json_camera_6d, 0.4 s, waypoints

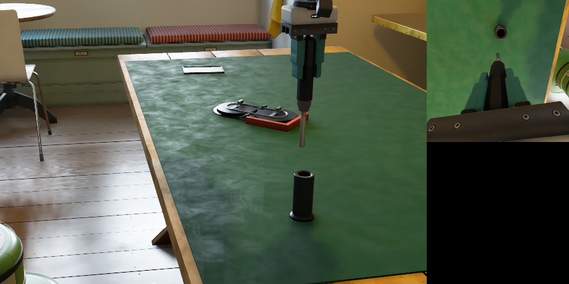R 177 -136 1250, -1 94 33, -95 10 -31, 28. Base. Camera 578, 0 -94 -34
{"arm": {"position": [0.177, -0.136, 1.250], "rotation": [0.326, 0.318, -0.890, -0.945, 0.104, -0.309], "gripper": 0.028}, "base": [0.000, 0.000, 0.000]}

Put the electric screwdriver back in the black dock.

{"arm": {"position": [0.176, -0.104, 1.202], "rotation": [0.326, 0.316, -0.891, -0.946, 0.104, -0.309], "gripper": 0.000}, "base": [0.000, 0.000, 0.000]}
